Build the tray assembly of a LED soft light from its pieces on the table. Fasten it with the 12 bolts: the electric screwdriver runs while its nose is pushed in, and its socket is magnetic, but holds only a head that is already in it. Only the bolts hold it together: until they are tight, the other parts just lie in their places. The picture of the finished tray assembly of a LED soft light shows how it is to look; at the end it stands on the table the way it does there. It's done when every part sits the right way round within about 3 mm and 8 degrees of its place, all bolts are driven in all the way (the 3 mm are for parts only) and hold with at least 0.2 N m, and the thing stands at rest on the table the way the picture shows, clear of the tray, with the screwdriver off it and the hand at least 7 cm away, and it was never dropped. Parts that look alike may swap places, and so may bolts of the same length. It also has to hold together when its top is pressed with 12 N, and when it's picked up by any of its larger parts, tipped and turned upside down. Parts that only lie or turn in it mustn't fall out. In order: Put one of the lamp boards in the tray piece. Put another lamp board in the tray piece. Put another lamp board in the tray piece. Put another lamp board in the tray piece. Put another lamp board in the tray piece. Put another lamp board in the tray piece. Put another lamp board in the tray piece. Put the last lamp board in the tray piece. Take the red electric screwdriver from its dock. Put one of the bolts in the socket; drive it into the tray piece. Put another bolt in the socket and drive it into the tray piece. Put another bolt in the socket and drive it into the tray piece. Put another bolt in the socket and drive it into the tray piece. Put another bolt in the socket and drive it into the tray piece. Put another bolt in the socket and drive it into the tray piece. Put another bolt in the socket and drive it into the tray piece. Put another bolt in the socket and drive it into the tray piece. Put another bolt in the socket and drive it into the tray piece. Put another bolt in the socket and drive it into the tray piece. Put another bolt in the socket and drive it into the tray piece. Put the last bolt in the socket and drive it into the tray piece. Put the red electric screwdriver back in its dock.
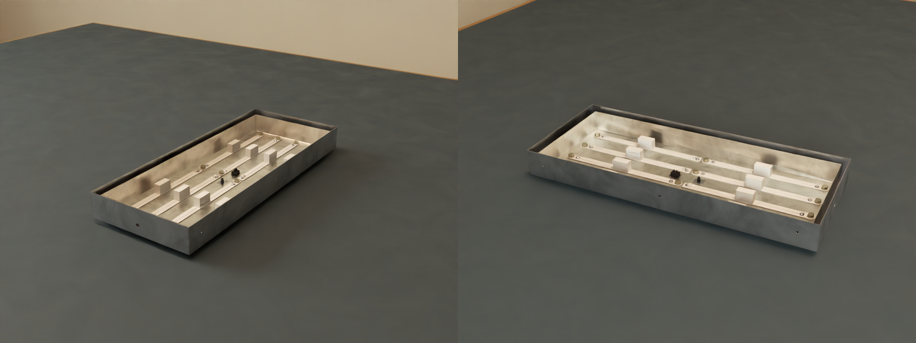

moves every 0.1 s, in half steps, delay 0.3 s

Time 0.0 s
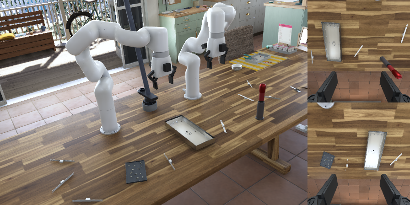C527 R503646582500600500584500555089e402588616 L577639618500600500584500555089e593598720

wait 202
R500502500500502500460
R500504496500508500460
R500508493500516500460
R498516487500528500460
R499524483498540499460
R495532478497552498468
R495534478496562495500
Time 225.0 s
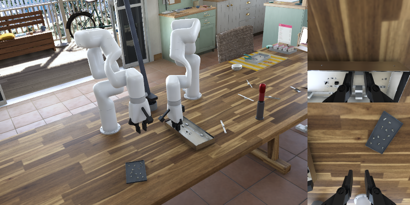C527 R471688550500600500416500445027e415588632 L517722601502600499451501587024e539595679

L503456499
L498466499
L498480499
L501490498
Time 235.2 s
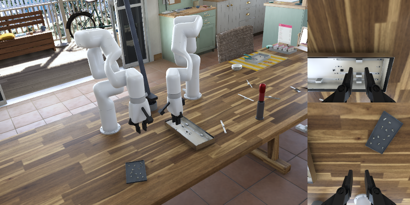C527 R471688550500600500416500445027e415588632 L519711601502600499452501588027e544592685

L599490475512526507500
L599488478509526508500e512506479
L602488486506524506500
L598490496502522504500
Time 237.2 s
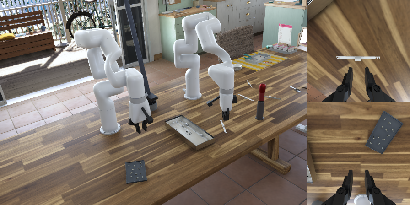C527 R471688550500600500416500445027e415588632 L589712603500600500501500600027e558591684

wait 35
L500502500
L496508500
L491516499
L487528499
L485540498
L487544499
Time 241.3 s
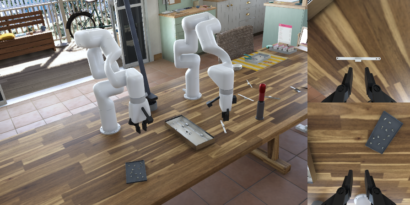C527 R471688550500600500416500445027e415588632 L588714603500600500501500600027e557592683

L491536499e489512472
L496526500
L500516500
L503510499
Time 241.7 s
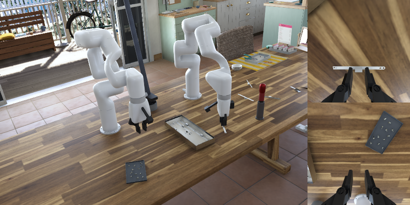C527 R471688550500600500416500445027e415588632 L585722603500600500501500600027e556594677

L500506500
hold
L498500499500502500490
L500500500500502500482
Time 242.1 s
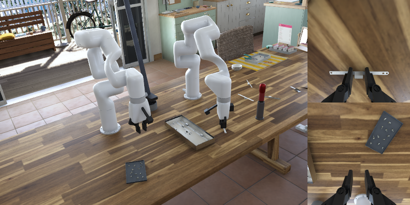C527 R471688550500600500416500445027e415588632 L585725603500600500501500600027e555595675

L500500500500500500500
hold
hold
hold
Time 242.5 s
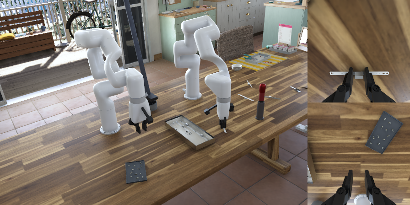C527 R471688550500600500416500445027e415588632 L585725602500600500502500600018e555595675

hold
hold
hold
hold
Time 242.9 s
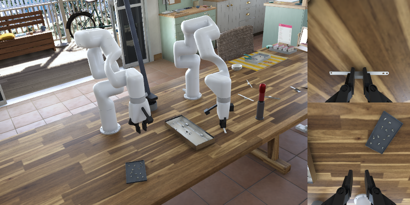C527 R471688550500600500416500445027e415588632 L585725602500600500501500600017e555595675

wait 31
L500500500500498500500
L500496500500492500500
L499488502500482500500
L499478502500472500500
L500470504499460502500
L498460508496446502500
L497450512496438502500
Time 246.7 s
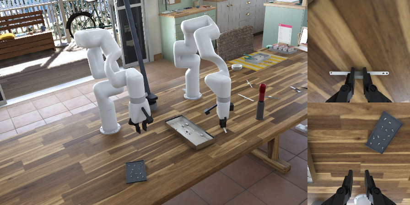C527 R471688550500600500416500445027e415588632 L585723603500600500492500600017e555594677

L492448514498436503500
L487448513497434505500
L479452511494434506500
L473458507496434507500
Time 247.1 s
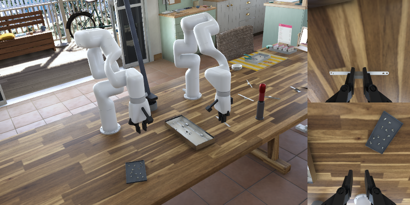C527 R471688550500600500416500445027e415588632 L584714605499600497453502588017e556590687

L464464502498434508500
L458468496498434508500
L456474495498434508500
L455476489497432510500
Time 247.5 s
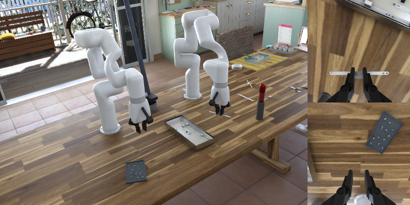C527 R471688550500600500416500445027e415588632 L579704607497600493416501554017e559588699

L455480485499434509500
L456486480501434510500
L456490476501434510500
L459500475504434509500
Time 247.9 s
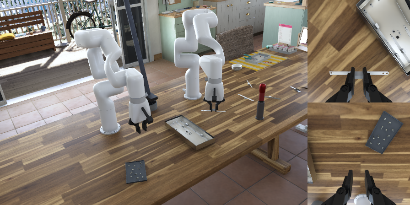C527 R471688550500600500416500445027e415588632 L571699605496599489401497513017e560587703

L459502468505434508500
L459508464506434506500
L459512459506436506500
L464516455506436506500
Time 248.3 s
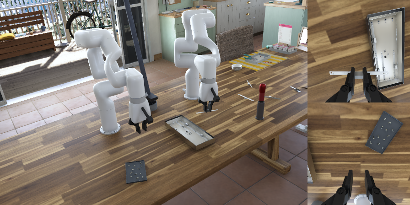C527 R471688550500600500416500445027e415588632 L561697600495599488410490458017e557587699

L467518454507434504500
L468520455508436502500e467520445
L465520453508438502500
L465520453508436502500
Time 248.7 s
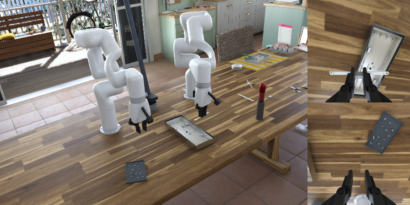C527 R471688550500600500416500445027e415588632 L553699592496599491436490424017e553589691

L465518453506434501500
L465518458506436501500
L464516459506436501500
L465516465504440500500
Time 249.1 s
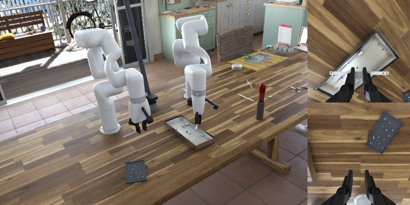C527 R471688550500600500416500445027e415588632 L545704581497600496486496401017e545595676

L470518473503448499500
L475520480502460501500
L482522487500472500500
L491522492500482500500
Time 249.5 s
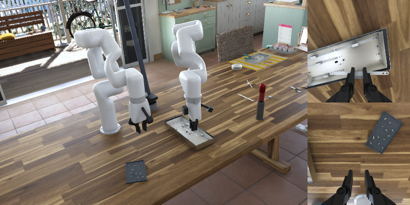C527 R471688550500600500416500445027e415588632 L537708572498600499532500405017e538602668

L495518497
L500512500
hold
hold
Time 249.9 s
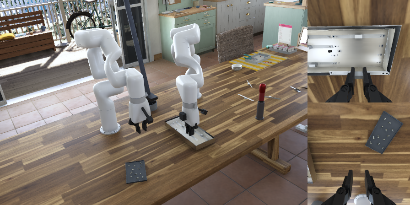C527 R471688550500600500416500445027e415588632 L534712570498600500549501413017e536605665

hold
hold
hold
hold
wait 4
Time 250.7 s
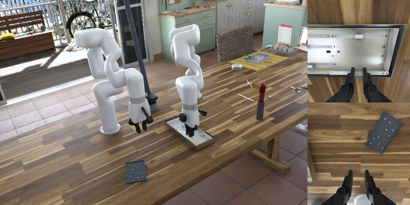C527 R471688550500600500416500445027e415588632 L534713570498600499549500413017e536605665

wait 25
L501502498
L501506498
L500514500
L500524500499500502500
L502532501
L503530499
L500524500
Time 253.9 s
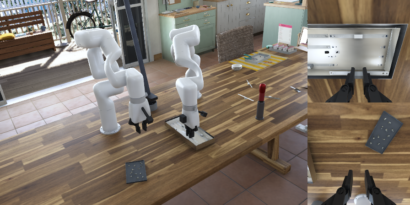C527 R471688550500600500416500445027e415588632 L534716570498600499549501413017e536606664

L500518500
L502512501498498499500
L500506500
L500506500500500500500
